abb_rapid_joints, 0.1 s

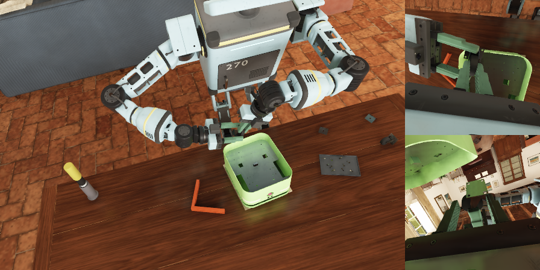R joints 71 71 -73 122 156 -32 -88, 381 -135 969, 8 98 -18, -98 11 15, 51. L joints 104 9 -81 97 95 -74 82, 386 -119 984, -20 -42 -88, 3 90 -44, 12. Torso joints 438. Base. Camera 1095 -323 1862, -64 5 -77, 23 97 -13
T_ROB_R: MoveAbsJ [70.6,70.8,-73.4,122.3,156.2,-32.4,-88.4], vmax, fine, tool0;
T_ROB_R: g_MoveTo 50.7;
T_ROB_L: MoveAbsJ [104.4,8.6,-81.2,97.2,95.4,-73.7,82.3], vmax, fine, tool0;
T_ROB_L: g_MoveTo 11.8;
Set_torso [437.6];
Set_base [0.0,0.0,0.0];

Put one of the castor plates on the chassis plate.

T_ROB_R: MoveAbsJ [70.5,70.9,-73.2,122.3,156.4,-32.4,-88.7], vmax, fine, tool0;
T_ROB_R: g_MoveTo 54.2;
T_ROB_L: MoveAbsJ [104.4,8.6,-81.2,97.2,95.5,-73.7,82.4], vmax, fine, tool0;
T_ROB_L: g_MoveTo 0.0;
Set_base [0.0,-0.2,0.0];
